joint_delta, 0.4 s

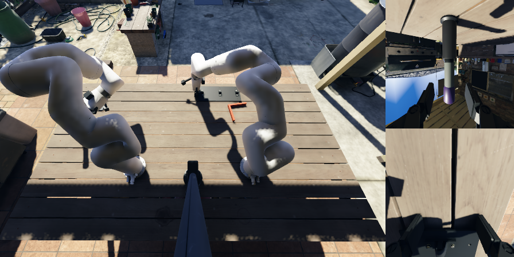R joints 26 47 4 84 -4 49 -59, 618 -24 14, 0 0 -100, 100 0 0, 89. L joints -22 20 8 126 -60 95 -29, 332 618 158, -65 72 -26, -74 -67 0, 56. Camera -97 0 788, 46 0 -89, 0 -100 0

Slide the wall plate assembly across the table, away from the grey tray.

R479475499544499482481499
